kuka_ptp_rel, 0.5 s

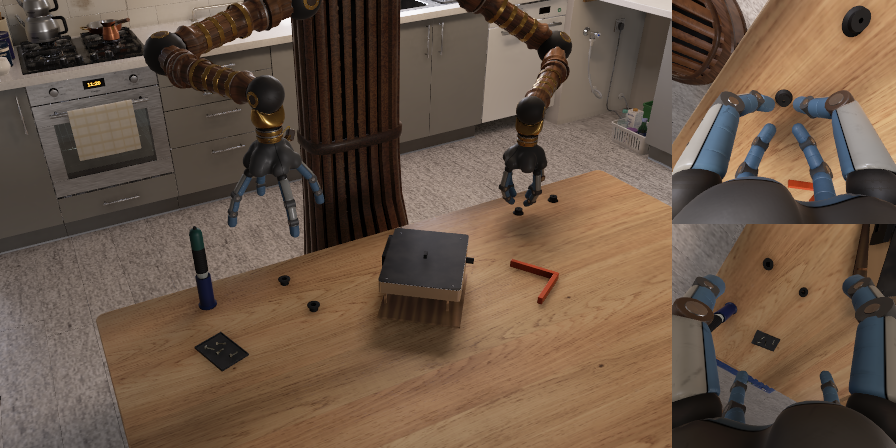R joints 79 82 -92 102 82 -89 23, 608 -544 1059, 0 0 -100, 100 0 0, 195, tips 0 -110 179, 109 0 179, 0 109 179, -109 0 179. L joints 72 60 -114 116 52 -84 -37, 507 277 824, -1 0 -100, 0 100 0, 44, tips 0 32 179, 32 0 179, 0 -32 179, -32 0 179. Torso joints 435. Base. Camera 1919 -975 1832, -78 35 -51, 43 90 -4

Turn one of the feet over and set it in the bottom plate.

R: PTP_REL {A1 -0.03, A2 -0.01, A3 -0.01, A4 -0.05, A5 -0.01, A6 0.01, A7 -0.02}
L: PTP_REL {A1 0.83, A2 -1.72, A3 -3.22, A4 -3.29, A5 -2.67, A6 3.35, A7 -1.35}
